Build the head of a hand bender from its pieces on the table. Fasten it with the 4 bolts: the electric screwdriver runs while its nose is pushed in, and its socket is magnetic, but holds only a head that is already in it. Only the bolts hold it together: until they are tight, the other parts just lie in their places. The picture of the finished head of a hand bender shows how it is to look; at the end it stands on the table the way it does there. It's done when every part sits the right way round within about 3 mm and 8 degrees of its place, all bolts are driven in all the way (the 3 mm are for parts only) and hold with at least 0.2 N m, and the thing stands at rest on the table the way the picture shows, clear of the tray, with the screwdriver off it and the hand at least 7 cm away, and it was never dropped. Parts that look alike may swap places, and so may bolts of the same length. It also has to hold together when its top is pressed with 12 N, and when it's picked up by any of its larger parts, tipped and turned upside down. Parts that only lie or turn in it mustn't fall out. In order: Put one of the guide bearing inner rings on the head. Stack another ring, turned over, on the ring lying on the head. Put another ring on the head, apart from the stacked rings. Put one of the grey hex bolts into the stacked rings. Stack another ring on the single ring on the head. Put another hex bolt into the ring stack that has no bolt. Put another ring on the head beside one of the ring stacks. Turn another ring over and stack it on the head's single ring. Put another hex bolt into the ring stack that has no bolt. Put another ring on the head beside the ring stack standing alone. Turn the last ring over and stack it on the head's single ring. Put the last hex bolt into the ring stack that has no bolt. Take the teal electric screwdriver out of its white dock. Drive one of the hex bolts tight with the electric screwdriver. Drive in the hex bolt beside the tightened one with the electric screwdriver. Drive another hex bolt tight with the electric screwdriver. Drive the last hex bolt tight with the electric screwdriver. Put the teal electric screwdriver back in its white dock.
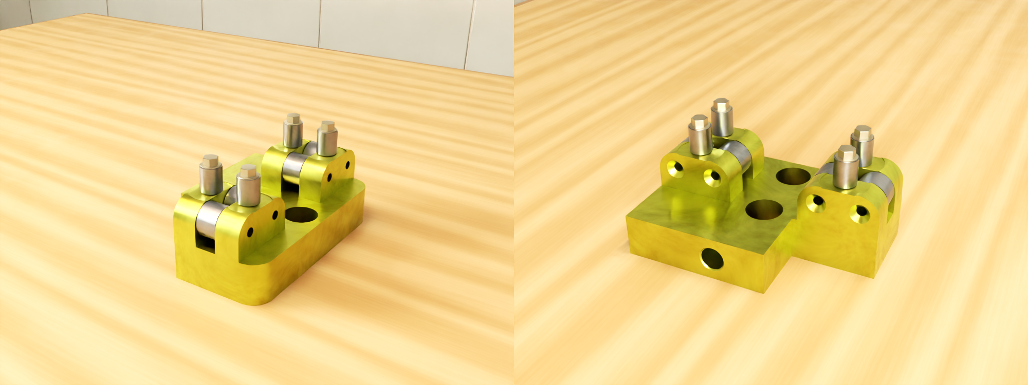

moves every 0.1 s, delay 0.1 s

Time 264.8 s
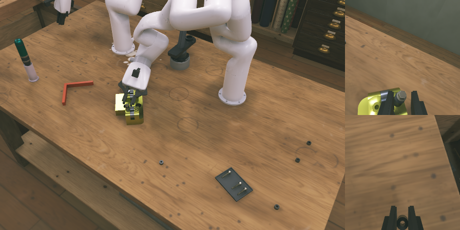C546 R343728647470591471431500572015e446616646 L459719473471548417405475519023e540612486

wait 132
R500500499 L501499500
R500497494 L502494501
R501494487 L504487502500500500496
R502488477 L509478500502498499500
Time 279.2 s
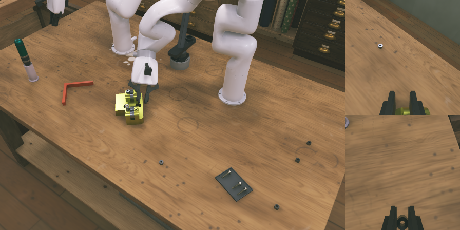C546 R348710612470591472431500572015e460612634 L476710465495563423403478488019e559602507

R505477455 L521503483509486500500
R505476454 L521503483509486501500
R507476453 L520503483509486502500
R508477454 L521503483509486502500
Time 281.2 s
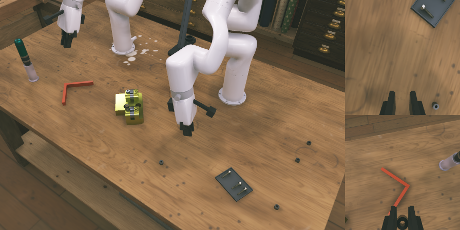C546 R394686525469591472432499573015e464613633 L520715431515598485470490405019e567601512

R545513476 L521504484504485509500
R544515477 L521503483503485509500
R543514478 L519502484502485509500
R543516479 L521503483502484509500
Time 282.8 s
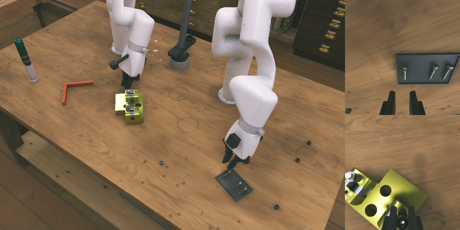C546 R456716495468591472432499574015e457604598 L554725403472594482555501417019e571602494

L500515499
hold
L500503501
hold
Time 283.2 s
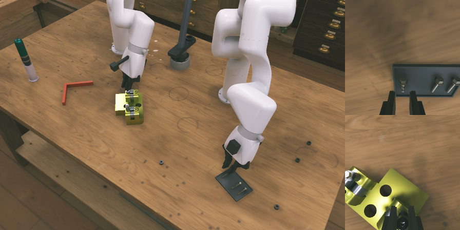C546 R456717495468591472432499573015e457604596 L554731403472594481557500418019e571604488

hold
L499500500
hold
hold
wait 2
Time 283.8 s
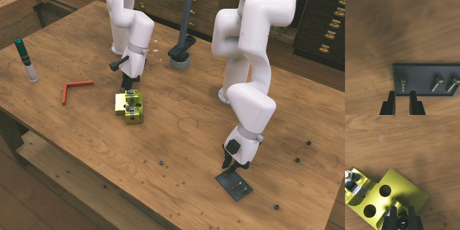C546 R455717495468591472432499573015e457604596 L554731403472594481557500418019e570604488

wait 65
R499502500 L501504500
R499505500 L502508499
R499506500 L501511500
R501504499 L500509499
R500504499 L500508499
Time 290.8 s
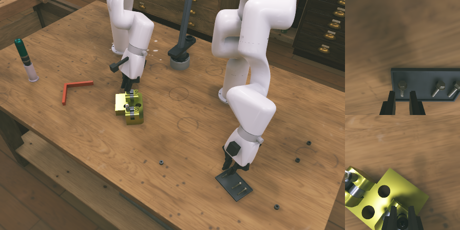C546 R455719495468591472432499573015e457604595 L555733402472594481557500418019e570605485

R500503500 L500506499
L500504500
R500501500
hold
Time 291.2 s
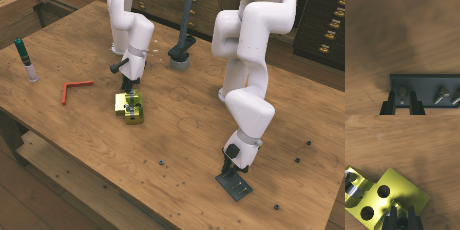C546 R455720495468591472432499573015e458604594 L554736402472594481557500418019e570605483

hold
L500500500500500500487
hold
hold
hold
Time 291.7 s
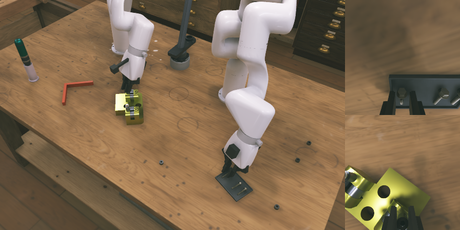C546 R455720495468591472432499573015e458604594 L555736402472594481557500418016e570605483

hold
hold
hold
hold
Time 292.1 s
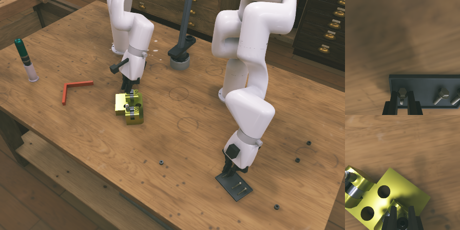C546 R455720495468591472432499573015e458604594 L555736402472594481557500418014e570605483

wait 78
R500500500500500500514
R500500500500500500508
hold
hold
hold
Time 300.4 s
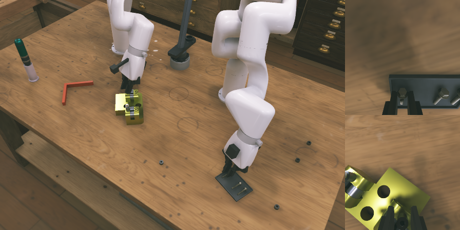C546 R455720495468591472432499573024e458604594 L555736402472594481557500418014e570605483

R500495500 L500495500
R500488500 L500488501
R496478501501500499500 L499476501500501500500
R492470505 L496469503501503499500
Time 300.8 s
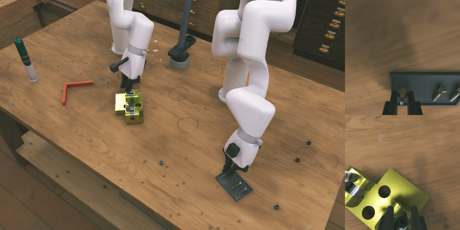C546 R455718495468591472432499573023e456604596 L555734402472594481557500418014e570605485

R480469511502501498500 L488471507502508496500
R472474518504500497500 L480483514504513494500
R460478523505501495500 L476492517504515493500
R459480525505500495500 L476494516503516492500
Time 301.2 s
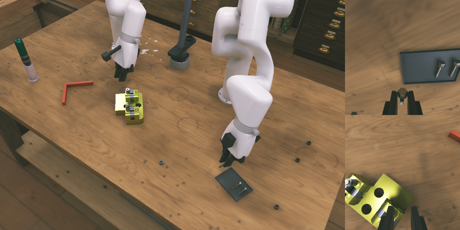C546 R448706499471592474432499574023e457604609 L550724405475596486548500412014e570602495

R455482527505500495500 L475496517503517491500
R458483527505500495500 L476495517503517491500
R455482527505501495500 L474495518503517491500
R456482525506500495500 L475496516502516492500
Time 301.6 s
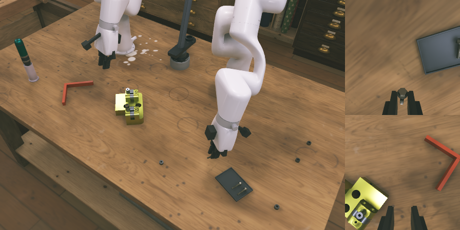C546 R430698510479596480432500573023e457606622 L539721413485599495525499403014e569602499

R454481525506500495500 L474496516501516492500
R454479526505501495500 L473495516500517491500
R454479526505501496500 L474495516500517491500
R454479526505500496500 L475495516499517491500
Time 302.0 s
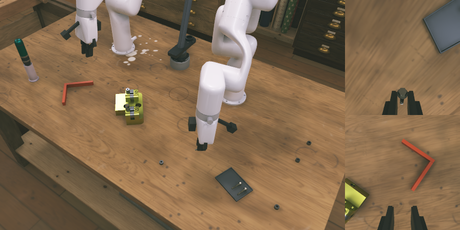C546 R412690520486598487432500573023e457608626 L529720419497600499502499400014e568602500

R456480525505500495500 L477495516499516491500
R455481526505501495500 L476495517498516491500
R456481526505501496500 L477495516498516491500
R455481527506500496500 L476496519498517491500
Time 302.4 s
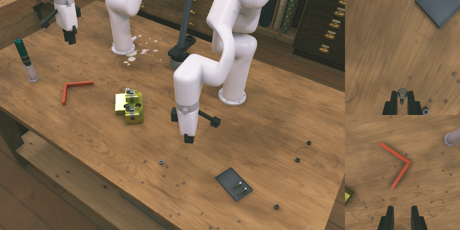C546 R394682531493599493432501573023e455607625 L519717426510599496478498403014e566602501

R463483522505500496500 L477496518497516492500
R470487518504500496500 L477496518496516492500
R480491512503500498500 L479496518495516492500
R486494509 L478496520495517492500
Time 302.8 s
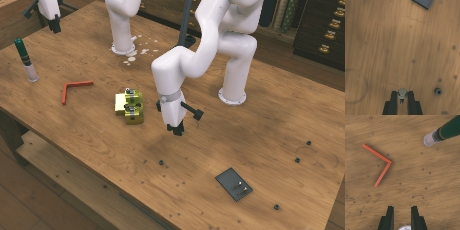C546 R378675540499600499432501573023e451604619 L509716433520597488455498411014e564602502

R494496504501500500500 L479496520495516493500
L479496520494516493500
L479495520494517493500
L480495521493517494500
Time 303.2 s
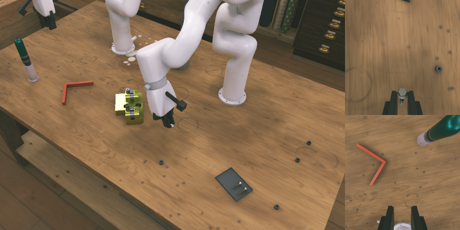C546 R374673543500600500432500573023e450604618 L500714441526593475435498424014e562602503

L480494521493516495500
L479494523493516495500
L480494522492516495500
L480495523492517495500
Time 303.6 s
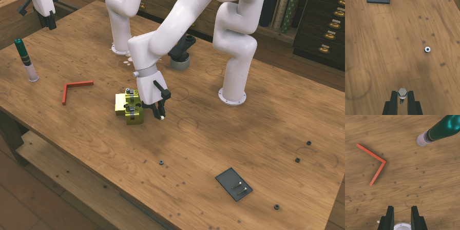C546 R374673542500600500432500573023e450604618 L491712450526588460418498442014e561602505

L482496524492517496500
L482495525492516497500
L484495525491516497500
L483495525491516498500
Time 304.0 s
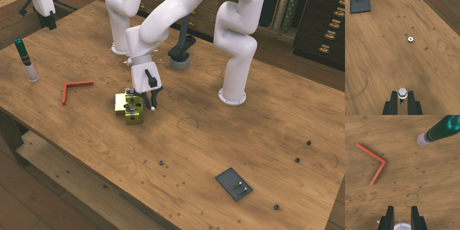C546 R374673542500600500432500573023e450604618 L483709460519581445407497464014e560602506

L484496525491516498500
L485496525491516499500
L485496526491517499500
L484495526491516500500
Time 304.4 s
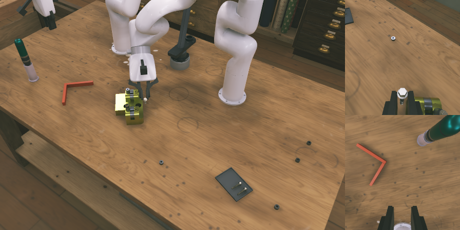C546 R374673542500600500432500573023e450604618 L476708470507573431401497487014e559602508

L484495525491516501500
L484495526491516501500
L484496526491516501500
L483496527491516502500
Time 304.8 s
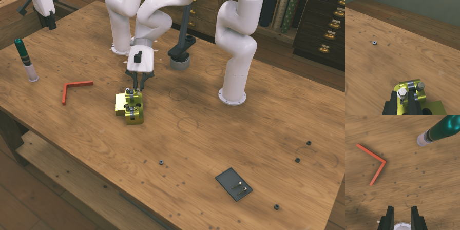C546 R374673542500600500432500573023e450604618 L469706481489563423401497511014e559602509

L484495526491516503500
L484495525492516503500
L485499524492516503500e491502494
L486504523492515504500
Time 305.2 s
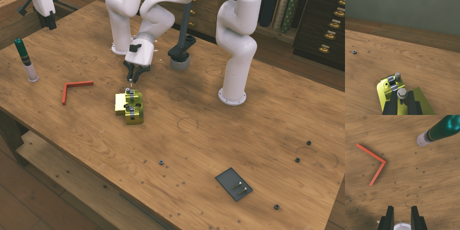C546 R374673542500600500432500573023e450604618 L462704492469552421406496534014e556603509

L491514516495510503500
L495523510498505502500
L499524502
L499517500
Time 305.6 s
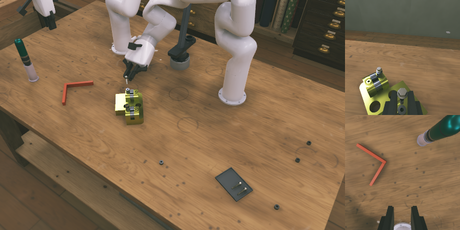C546 R374673542500600500432500573023e450604618 L458709499456545423412496548014e547606503

L499508500500501500500
hold
hold
hold
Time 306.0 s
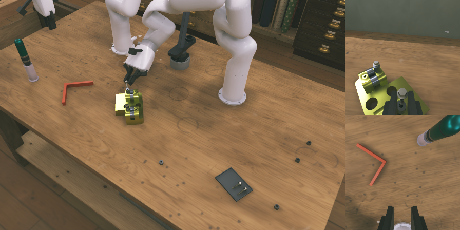C546 R374673542500600500432500573023e450604618 L458713499455545423413496549014e542608500

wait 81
L501502500
L501504500
L501504500
L500503500
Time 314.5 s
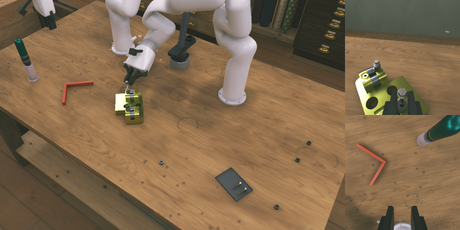C546 R374673542500600500432500573023e450604618 L458714499455545423413496549014e541608500

hold
hold
hold
hold
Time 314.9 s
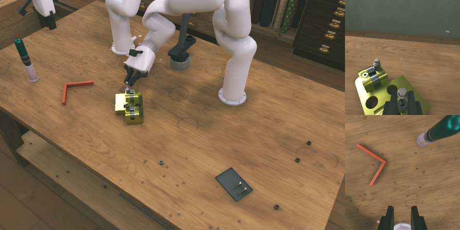C546 R374673542500600500432500573023e450604618 L458715499455545423413496549014e541609500

L500501500
hold
hold
hold
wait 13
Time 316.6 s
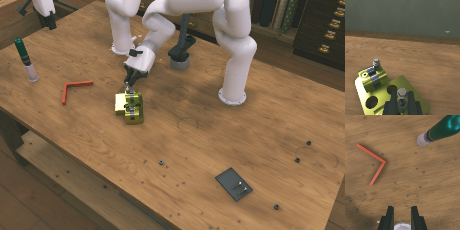C546 R374673542500600500432500573023e450604618 L458715499455545423413496549014e540609500

hold
hold
hold
L500500500
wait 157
L500500501
L500499501
L499499502
hold
hold
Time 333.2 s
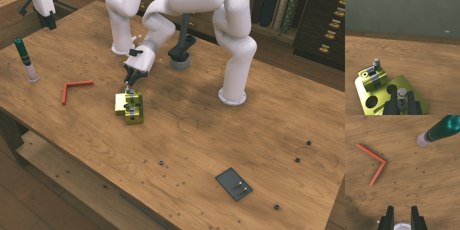C546 R374673542500600500432500573023e450604618 L458715499455545423413496549014e541609500

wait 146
L500500499
hold
hold
L500500499
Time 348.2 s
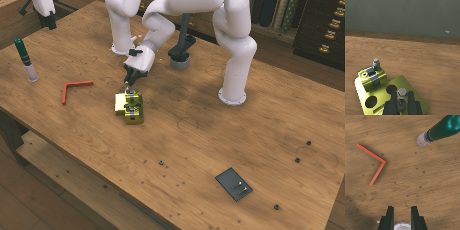C546 R374673542500600500432500573023e450604618 L458715499455545423413496549014e540609500

hold
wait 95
L501500500
L501501500
hold
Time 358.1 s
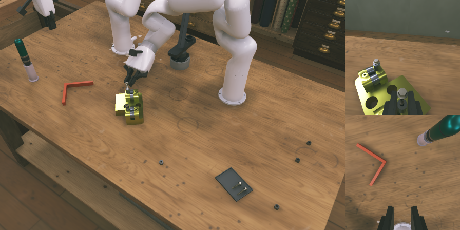C546 R374673542500600500432500573023e450604618 L458715499455545423413496549014e541609500

L499502500
hold
L500502500
L500500500
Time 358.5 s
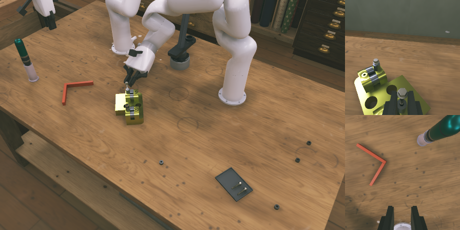C546 R374673542500600500432500573023e450604618 L458715499455544423413496549014e540609499

hold
hold
hold
hold
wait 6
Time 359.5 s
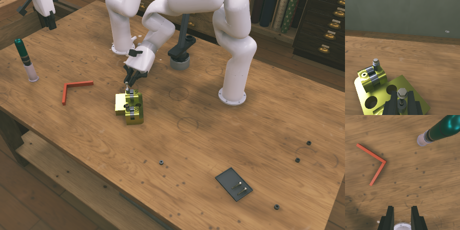C546 R374673542500600500432500573023e450604618 L458715499455545423413496549014e540609500

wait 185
L501499501
hold
hold
hold
hold
hold
hold
hold
hold
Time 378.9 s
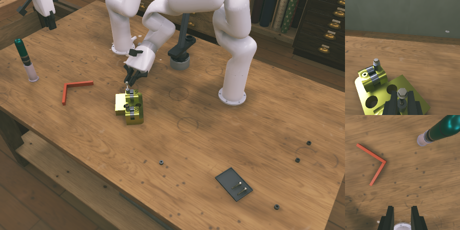C546 R374673542500600500432500573023e450604618 L458715499455545423413496549014e541609500

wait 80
L500501500
hold
L500502500
hold
L500502500
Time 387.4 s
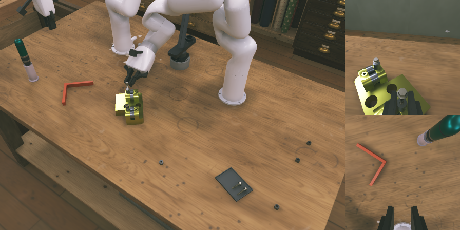C546 R374673542500600500432500573023e450604618 L458716499455545423413496549014e540609500

hold
L500501500
L500502500
L500503500
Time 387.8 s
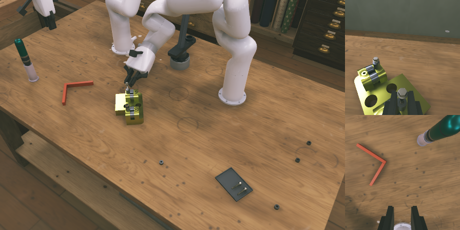C546 R374673542500600500432500573023e450604618 L458716499455545423413496549014e539609499

L500503500
L500503500
L500503500
L500503500
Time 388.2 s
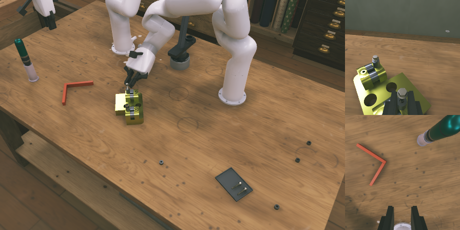C546 R374673542500600500432500573023e450604618 L458717499455545423413496549014e538610499

L500503500
L501504500
L501504500
L500504501
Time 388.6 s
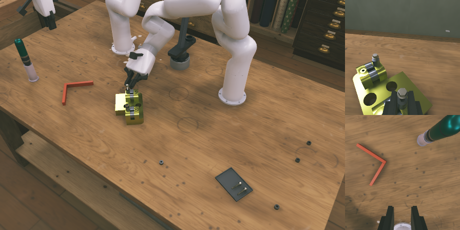C546 R374673542500600500432500573023e450604618 L458719499455545423413496549014e537611498

L500503500
L500502500
L500502499
L500503499
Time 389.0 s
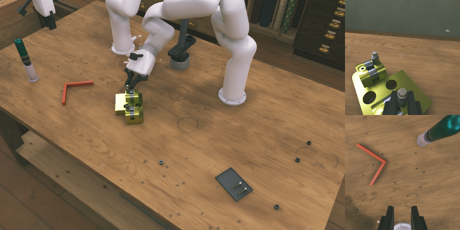C546 R374673542500600500432500573023e450604618 L458720499455545423413496549014e536612498

hold
L500501500500500500515
L500500500500500500507
hold
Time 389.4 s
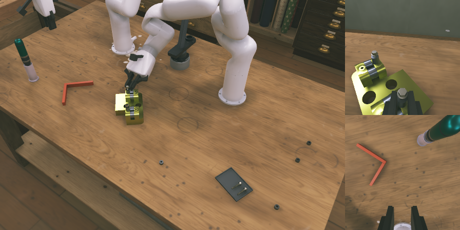C546 R374673542500600500432500573023e450604618 L458721499455545423413496549015e535612498

L500500500
hold
hold
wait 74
L500498500
